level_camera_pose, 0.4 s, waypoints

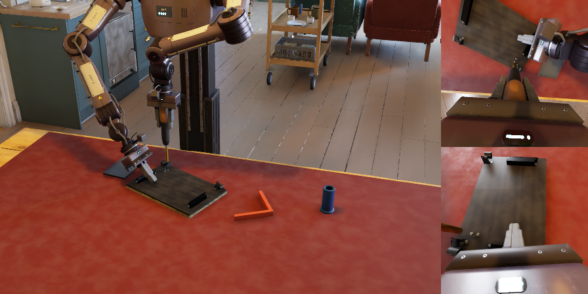R -252 976 1632, 58 76 -30, -46 -1 -89, 0. L -206 799 1720, 0 100 -2, -95 0 30, 34. Base. Camera 1007, 0 46 89, 100 1 0
R437744658558576470454499411000 L449700680500600498405500530034 B500500500

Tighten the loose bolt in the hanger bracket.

R437745658557576470454500411000 L449700680500600498405500530000
